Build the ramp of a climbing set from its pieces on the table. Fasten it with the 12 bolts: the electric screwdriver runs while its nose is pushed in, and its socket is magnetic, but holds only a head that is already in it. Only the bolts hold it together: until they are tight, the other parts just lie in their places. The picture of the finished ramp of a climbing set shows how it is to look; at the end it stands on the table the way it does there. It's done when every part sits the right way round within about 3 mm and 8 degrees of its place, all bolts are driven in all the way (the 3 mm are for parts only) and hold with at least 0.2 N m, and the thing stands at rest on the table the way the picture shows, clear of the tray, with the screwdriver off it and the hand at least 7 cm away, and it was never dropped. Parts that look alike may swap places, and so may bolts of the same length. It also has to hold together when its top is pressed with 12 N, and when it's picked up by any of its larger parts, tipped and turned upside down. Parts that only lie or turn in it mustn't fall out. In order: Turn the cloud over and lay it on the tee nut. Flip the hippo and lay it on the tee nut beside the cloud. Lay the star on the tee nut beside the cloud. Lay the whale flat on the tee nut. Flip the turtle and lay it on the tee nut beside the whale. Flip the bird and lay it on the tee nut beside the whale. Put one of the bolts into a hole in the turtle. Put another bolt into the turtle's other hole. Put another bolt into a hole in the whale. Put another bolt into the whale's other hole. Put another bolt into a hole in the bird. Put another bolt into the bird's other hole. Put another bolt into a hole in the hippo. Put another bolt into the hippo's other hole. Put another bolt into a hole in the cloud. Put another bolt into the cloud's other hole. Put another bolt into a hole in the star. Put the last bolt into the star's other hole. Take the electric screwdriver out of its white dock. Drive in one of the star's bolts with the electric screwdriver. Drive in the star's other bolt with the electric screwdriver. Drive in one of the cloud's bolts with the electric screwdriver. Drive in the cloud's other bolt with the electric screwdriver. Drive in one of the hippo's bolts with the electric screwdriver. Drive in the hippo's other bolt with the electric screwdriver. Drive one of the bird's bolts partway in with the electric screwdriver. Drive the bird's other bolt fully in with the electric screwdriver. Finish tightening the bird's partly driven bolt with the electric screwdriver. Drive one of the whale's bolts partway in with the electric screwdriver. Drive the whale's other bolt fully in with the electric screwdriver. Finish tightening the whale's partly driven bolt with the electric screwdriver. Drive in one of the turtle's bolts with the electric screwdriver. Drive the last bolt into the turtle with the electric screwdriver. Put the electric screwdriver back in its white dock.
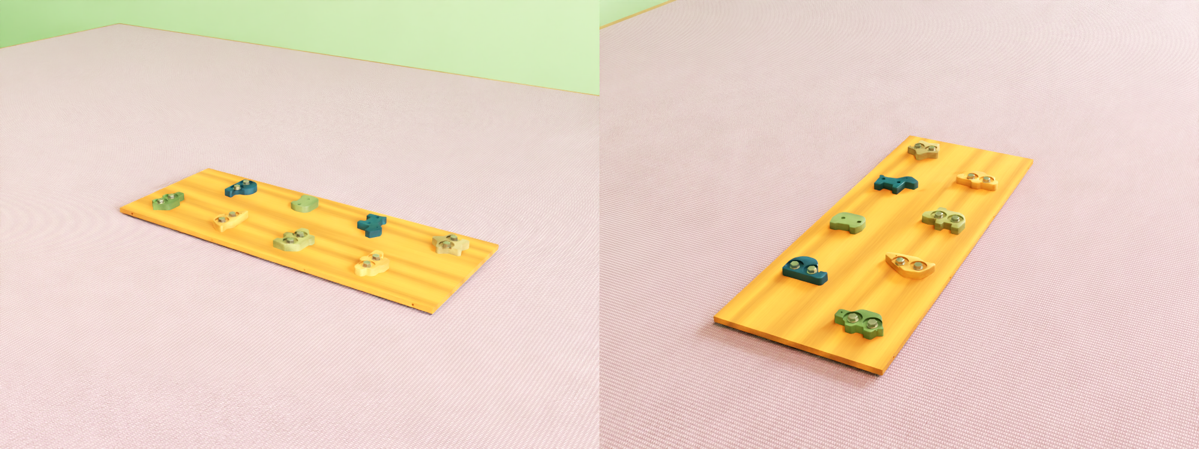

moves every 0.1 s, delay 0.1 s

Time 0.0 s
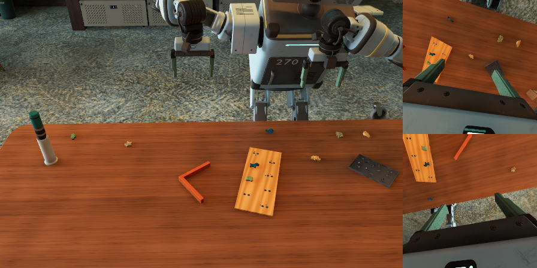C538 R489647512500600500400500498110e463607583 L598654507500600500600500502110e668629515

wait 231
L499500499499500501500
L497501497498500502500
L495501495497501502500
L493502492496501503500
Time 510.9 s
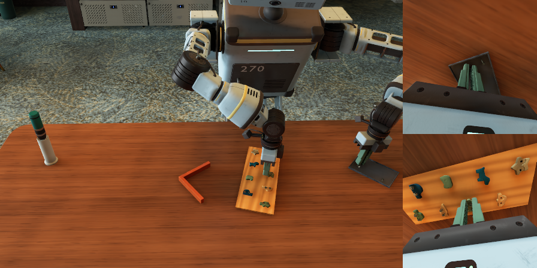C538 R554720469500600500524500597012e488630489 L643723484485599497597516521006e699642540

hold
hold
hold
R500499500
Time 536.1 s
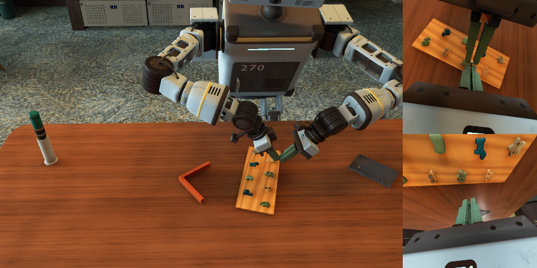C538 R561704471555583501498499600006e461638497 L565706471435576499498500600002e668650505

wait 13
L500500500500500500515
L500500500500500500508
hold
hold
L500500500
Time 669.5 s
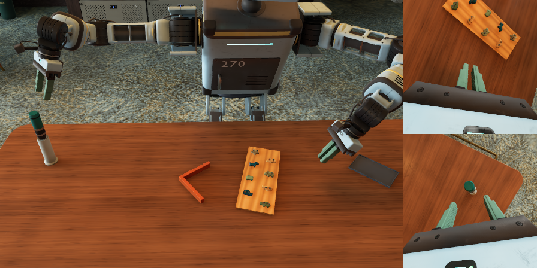C538 R363657496468591472434500575062e394638580 L596698462450587499483492598010e669632522

R497509497500500500500
hold
hold
R501500500
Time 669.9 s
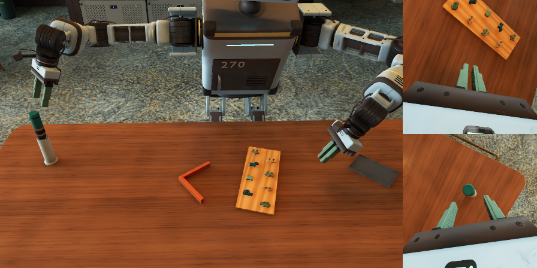C538 R361661494468591472434500575062e394638580 L596698462450587499483492598010e669632522

hold
hold
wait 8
R499502499
R497506498
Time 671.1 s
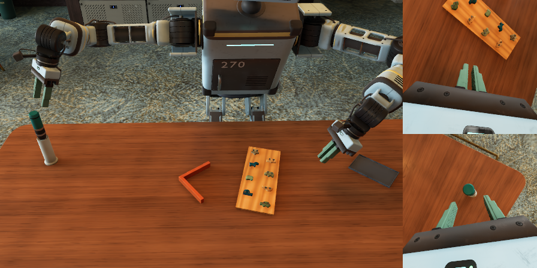C538 R361661494468591472434500575062e394638580 L596698462450587499483492598010e669632522

R495513496
R493520494
R491525492
R491527491
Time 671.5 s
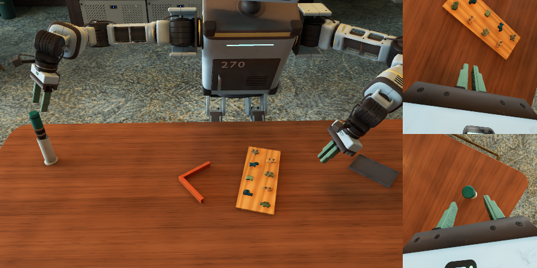C538 R359667493468591472434500575062e394638580 L596698462450587499483492598010e669632522

R491527491
R492524493
R493521495
R494517496
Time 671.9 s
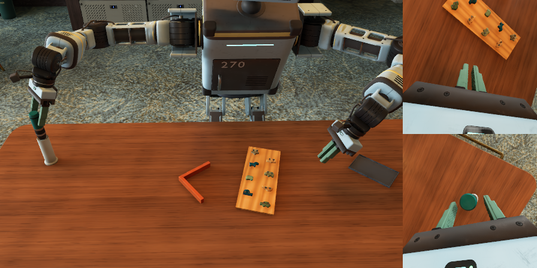C538 R355678489468591472434500575062e394637578 L596698462450587499483492598010e669632522

R496512496
R497507497e500503498
R499503498
hold
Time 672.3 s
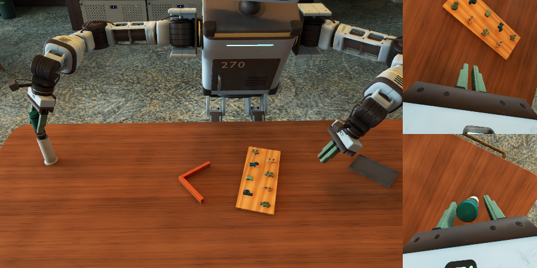C538 R353684487468591472434500575062e394637576 L596698462450587499483492598010e669633522

R500499500
R500501500500500500460
R500501500500500500460
R500500500500500500460
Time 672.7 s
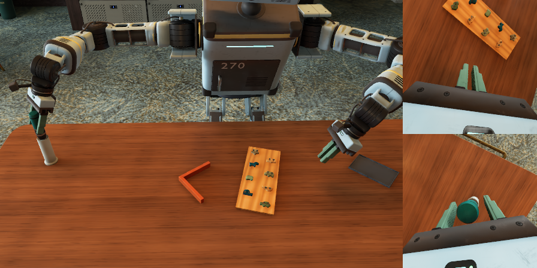C538 R353684487468591472434500575061e394638576 L596698462450587499483492598010e669633522

R500500500500500500460
R500500500500500500467
hold
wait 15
L500500500500500500490
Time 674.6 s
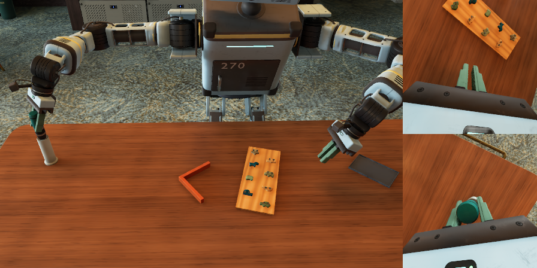C538 R353684487468591472434500575033e394638576 L596698462450587499483492598010e669633522

R500497500 L499501500
R500493500 L497501500
R500485500 L494501500500501501500
R500478500 L492502500500502502500
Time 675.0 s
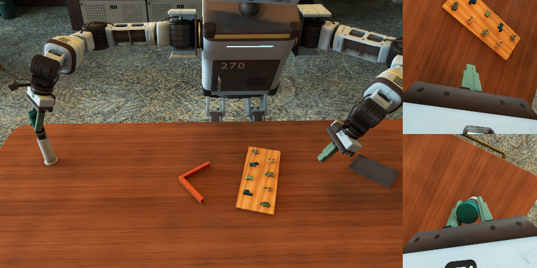C538 R353682487468591472434500575033e394638576 L595699462450587499483492598000e669633522

R500470500 L491502500500502502500
R500465500 L490502500499502502500
R501460500 L490502500499502502500
R501457500 L490502500500502502500
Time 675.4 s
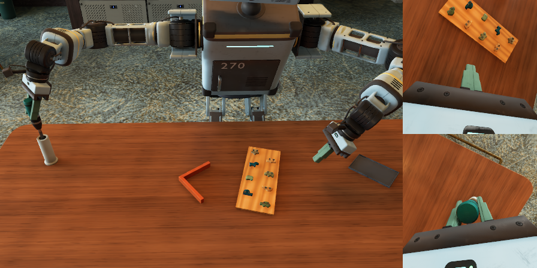C538 R353669487468591472434500575033e394636575 L591700462447585500487492599000e667634520

R502457500 L491501499500502502500
R504460501500499500500 L491502500500502502500
R513469501500498500500 L491502500499502502500
R525479501501496500500 L490502500499502502500
